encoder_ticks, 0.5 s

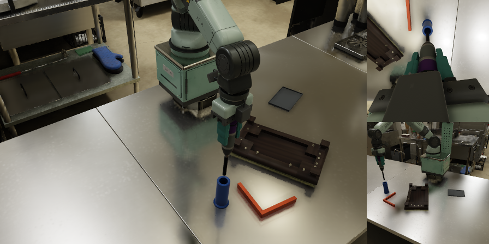R joints 48 43 38 83 -29 63 -10, 502 -256 285, 0 0 -100, 10 -99 0, 33. Camera 972 -708 882, -63 42 -65, 56 83 0
2589,2543,2482,2996,1723,2768,1933,33

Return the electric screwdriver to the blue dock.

2586,2553,2474,3005,1718,2749,1938,0
